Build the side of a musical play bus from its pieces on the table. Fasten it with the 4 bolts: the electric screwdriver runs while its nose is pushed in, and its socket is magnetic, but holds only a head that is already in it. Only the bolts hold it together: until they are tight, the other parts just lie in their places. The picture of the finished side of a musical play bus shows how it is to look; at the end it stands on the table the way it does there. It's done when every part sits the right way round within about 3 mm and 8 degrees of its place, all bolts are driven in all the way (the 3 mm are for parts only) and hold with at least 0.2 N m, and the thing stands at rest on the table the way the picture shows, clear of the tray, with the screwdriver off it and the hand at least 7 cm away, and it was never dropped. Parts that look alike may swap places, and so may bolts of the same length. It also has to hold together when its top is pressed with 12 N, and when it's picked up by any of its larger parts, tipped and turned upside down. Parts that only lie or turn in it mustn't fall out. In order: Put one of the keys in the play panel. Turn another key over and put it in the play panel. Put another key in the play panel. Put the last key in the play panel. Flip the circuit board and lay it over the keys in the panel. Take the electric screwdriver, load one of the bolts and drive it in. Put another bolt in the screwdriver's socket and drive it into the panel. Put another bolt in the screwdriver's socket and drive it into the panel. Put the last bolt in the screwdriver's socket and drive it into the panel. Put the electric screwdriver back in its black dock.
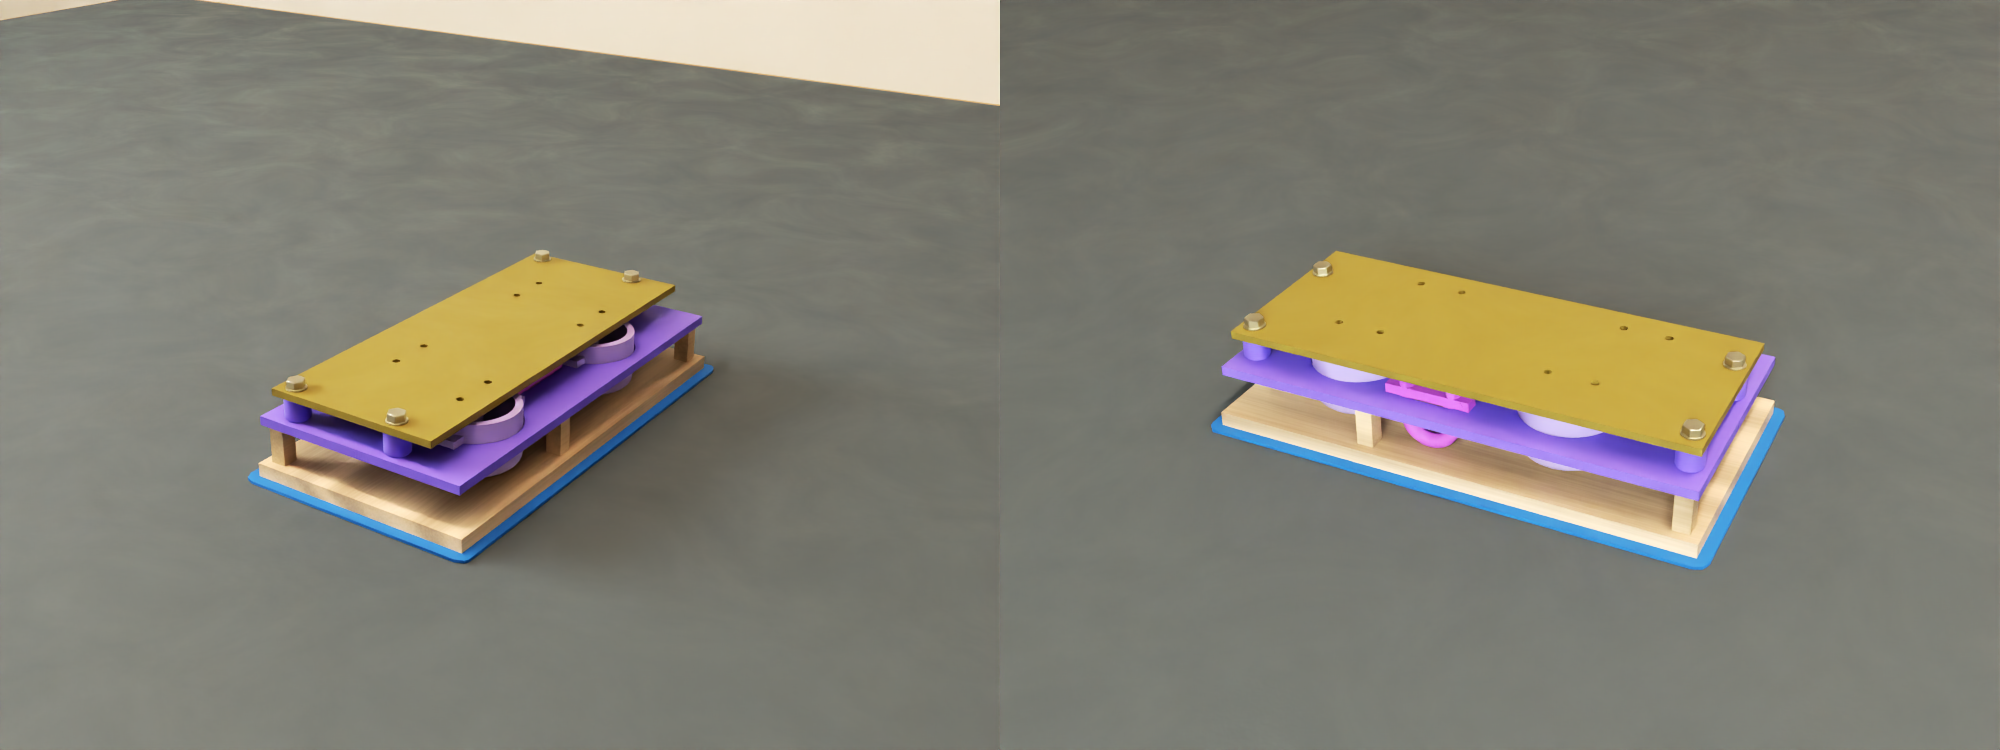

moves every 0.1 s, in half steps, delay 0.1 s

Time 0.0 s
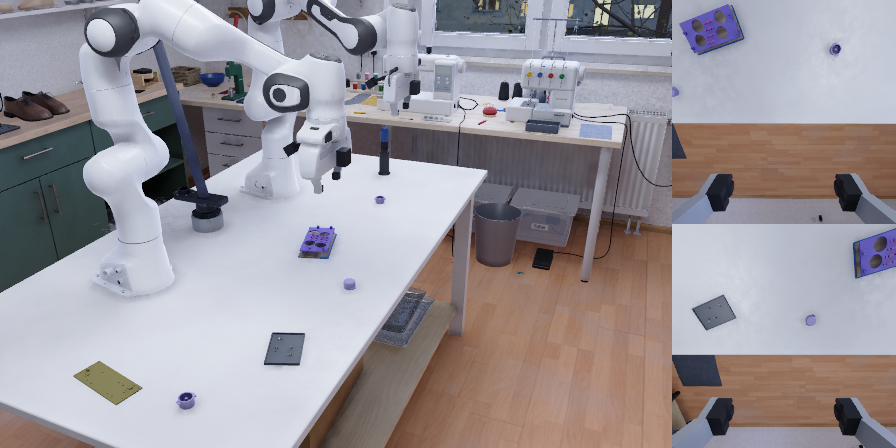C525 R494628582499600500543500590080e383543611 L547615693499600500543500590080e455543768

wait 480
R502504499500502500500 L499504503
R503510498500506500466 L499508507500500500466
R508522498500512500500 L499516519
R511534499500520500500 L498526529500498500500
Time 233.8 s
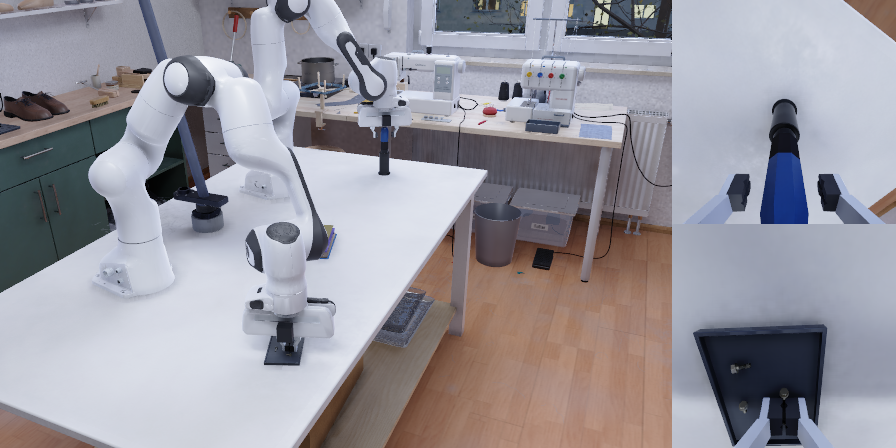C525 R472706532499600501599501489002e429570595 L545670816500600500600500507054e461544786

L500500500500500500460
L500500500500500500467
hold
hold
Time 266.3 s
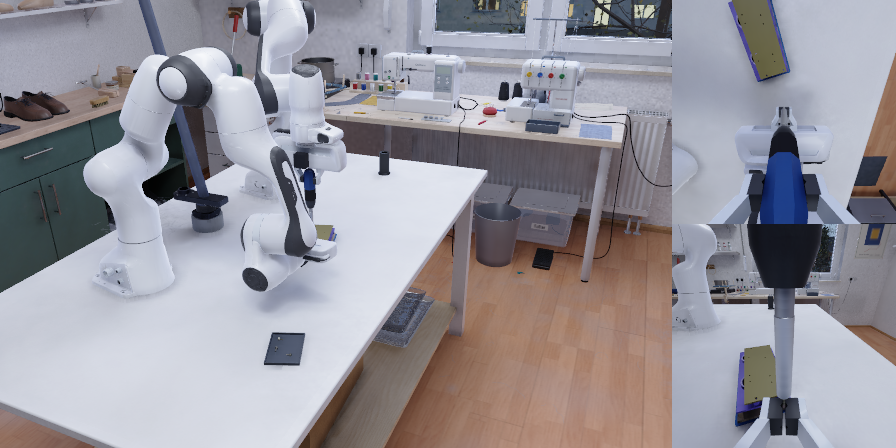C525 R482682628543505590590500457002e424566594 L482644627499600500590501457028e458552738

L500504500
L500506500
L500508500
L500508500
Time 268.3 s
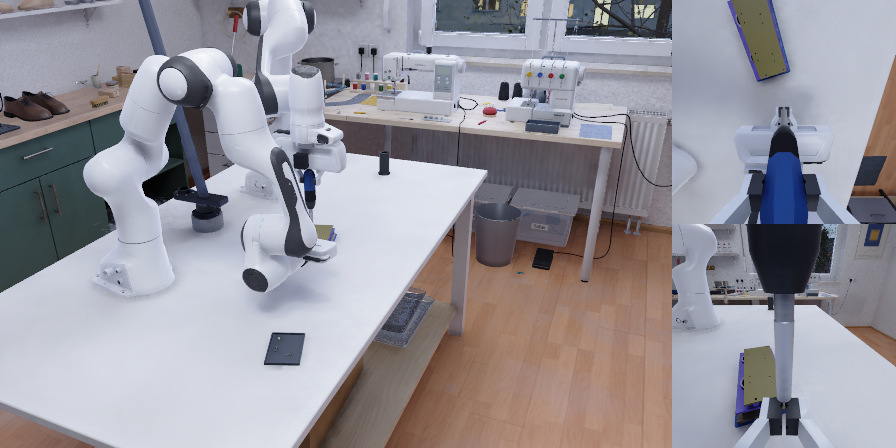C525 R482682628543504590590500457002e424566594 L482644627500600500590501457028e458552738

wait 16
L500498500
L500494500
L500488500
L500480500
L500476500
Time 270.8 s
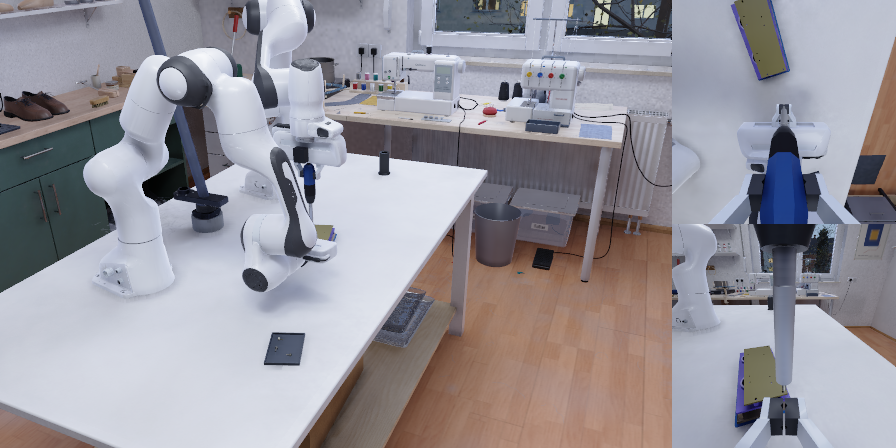C525 R482682628543505590590500457001e424566594 L482640627499600500590501457028e458551739

hold
hold
hold
hold
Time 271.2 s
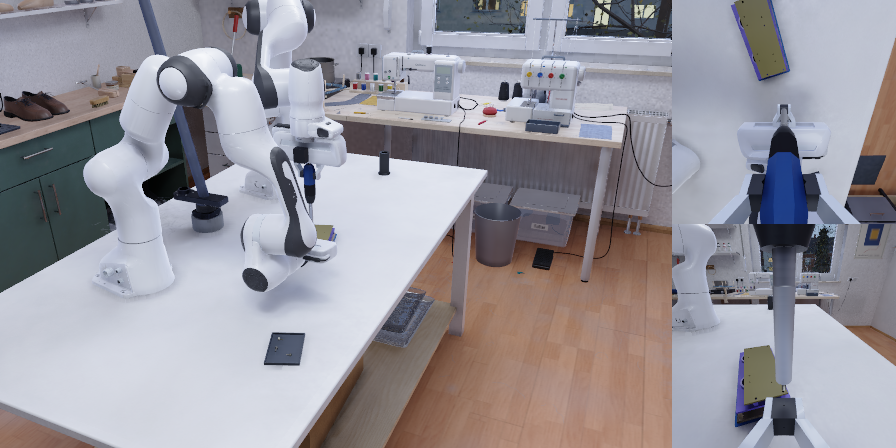C525 R482682628543505590590500457000e424566594 L482640627499600500590501457028e458552739

hold
hold
hold
hold
hold
hold
L500496500
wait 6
R500498500500500500520
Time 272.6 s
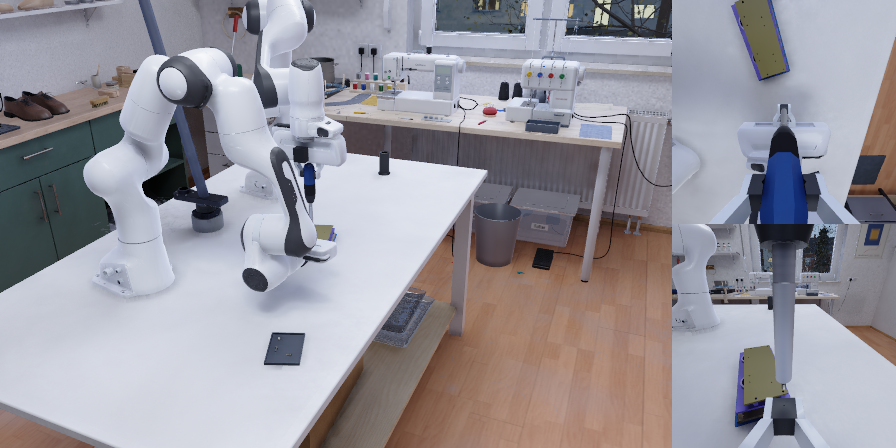C525 R482682628543505590590500457000e424566594 L482640627499600500590501457028e458551739

hold
R500500500
hold
hold
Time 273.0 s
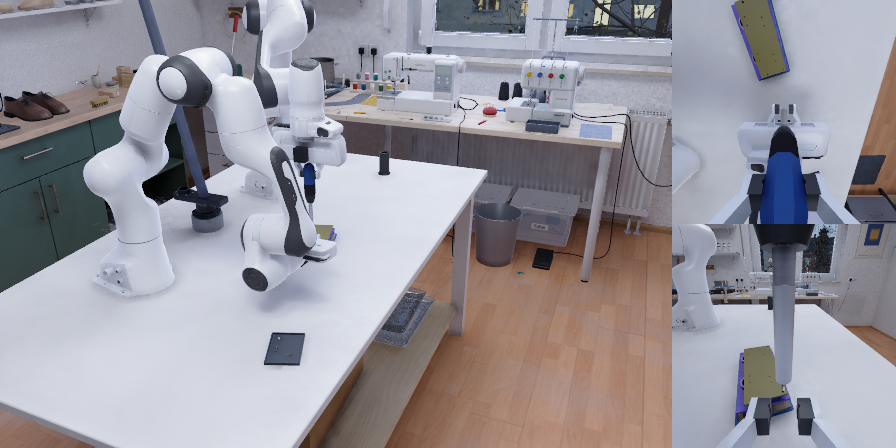C525 R482682628543505590590500457020e424566594 L482640627499600500590501457028e458551739

L502498503
L505496509
L511500519
L515508531
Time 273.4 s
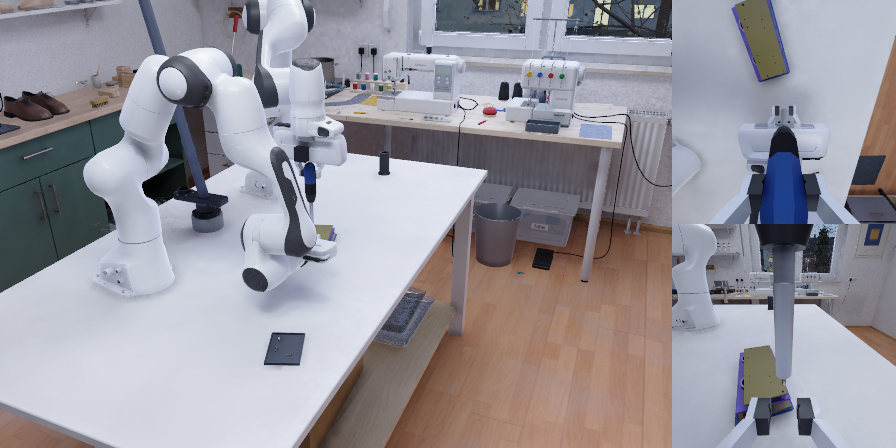C525 R482682628543505590590500457020e424566594 L482640629499600500590501457028e458551740

L518526540
L519544547
L519558547
L515560540
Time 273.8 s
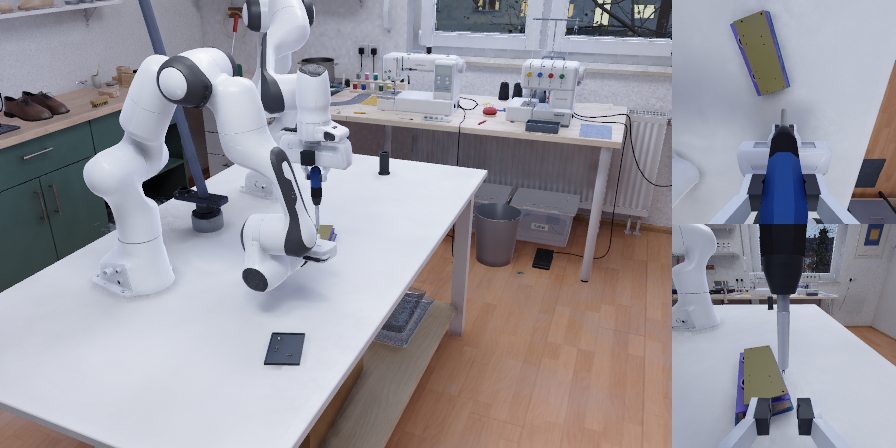C525 R482682628543505590590500457020e424566594 L486647637500600500590500457028e458549744

L510556531
L506544519
L502530508
L501516502
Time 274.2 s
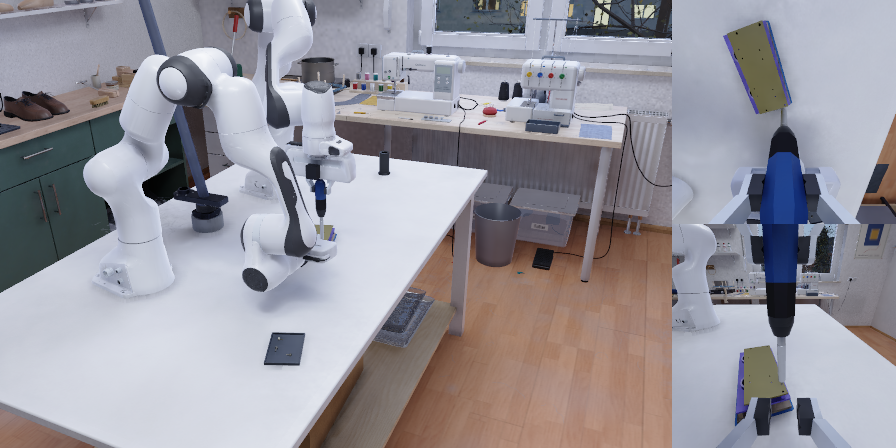C525 R482682628543505590590500457020e424566594 L488658643499600500590501457028e459550744

L500506500
hold
hold
hold
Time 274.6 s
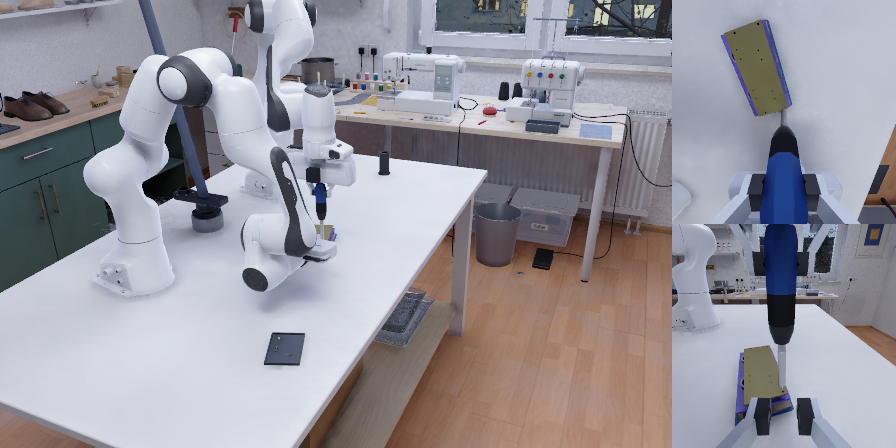C525 R482682628543505590590500457020e424566594 L488659643499600500590501457028e459550743

hold
hold
hold
hold
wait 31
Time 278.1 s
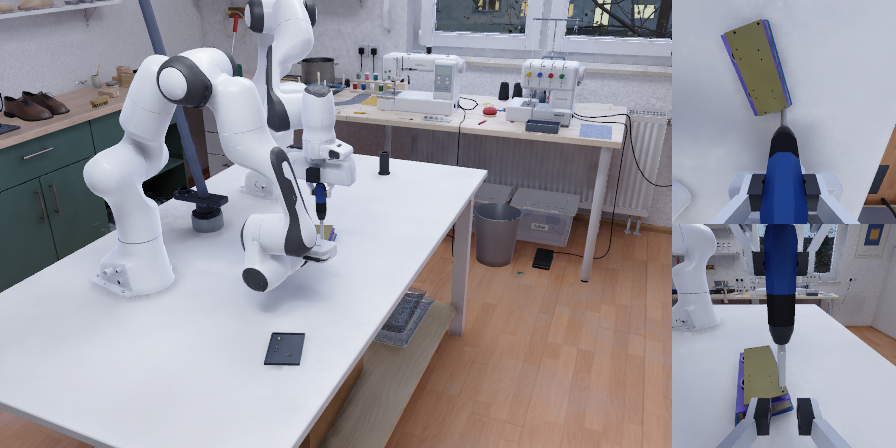C525 R482682628543505590590500457020e424566594 L488659643499600500590501457028e459550743

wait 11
L500502500
L503506501
L503508501
L503506501
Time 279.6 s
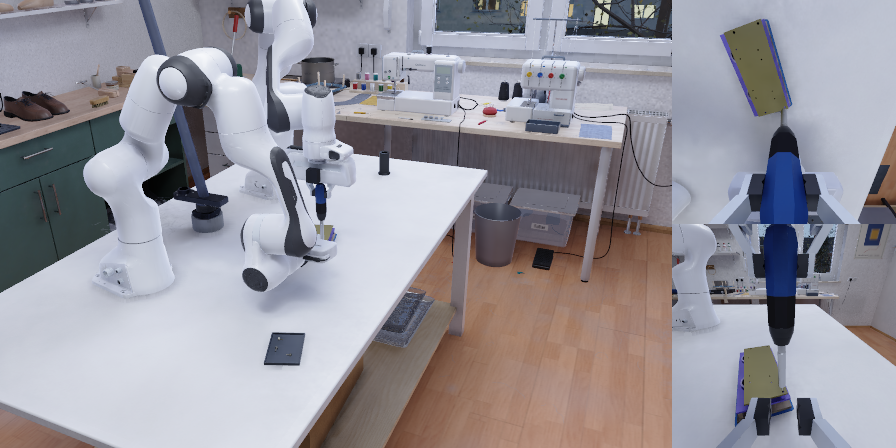C525 R482682628543505590590500457020e424566594 L488660643500600500590501457028e459550742

L500506500
L500504500
L500504500
L498504501
